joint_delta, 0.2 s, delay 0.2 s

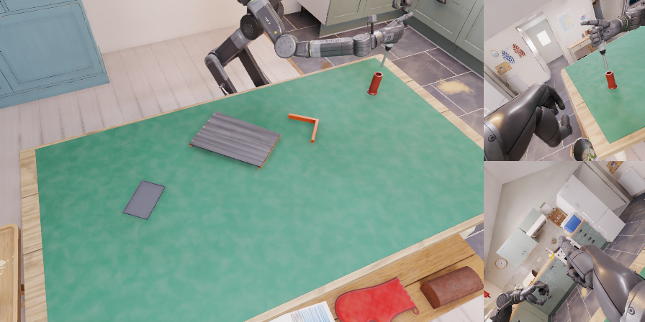R joints 51 9 -30 63 112 -45 13, 607 57 1085, -26 96 5, 96 25 9, 0, tips 63 96 79, 22 36 66, 5 35 67, -12 32 64, -28 40 71. L joints 36 48 -9 90 82 -69 -19, 545 323 999, 16 -34 -93, -82 48 -31, 4, tips 17 -33 106, 18 -61 108, 6 -43 74, -10 -41 66, -21 -39 59. Torso joints 310. Base. Camera 936 -1459 1826, -39 52 -76, 80 60 1

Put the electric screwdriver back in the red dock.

R493499507481504485475500t500500500i500503496m500504495r500503495l500501498 L500500500500500500500499t500500500i500500500m500500500r500500500l500500500 B500500500
